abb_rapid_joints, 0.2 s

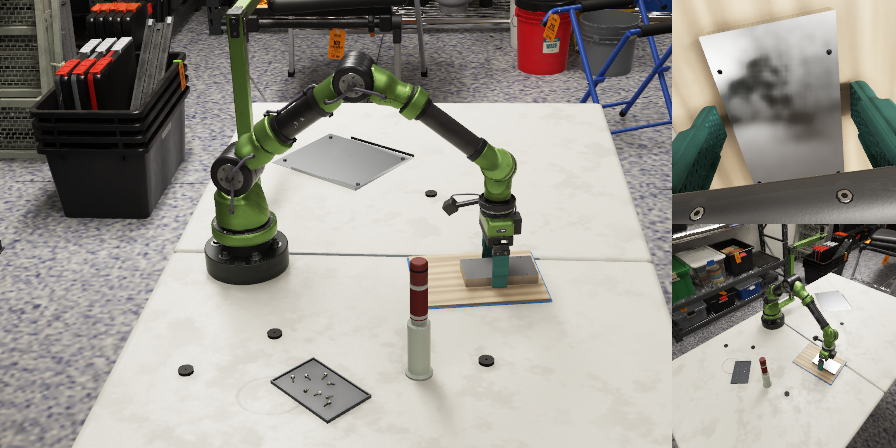R joints 9 45 7 84 -24 61 -25, 496 -35 25, 0 0 -100, -16 99 0, 94. Camera 422 -1718 1019, -12 87 -47, 99 11 -4
MoveAbsJ [8.8,45.4,7.3,83.5,-23.6,60.7,-24.6], vmax, fine, tool0;
g_MoveTo 94.0;

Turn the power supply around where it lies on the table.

MoveAbsJ [8.8,45.4,7.3,83.6,-23.5,60.6,-24.6], vmax, fine, tool0;
g_MoveTo 54.0;
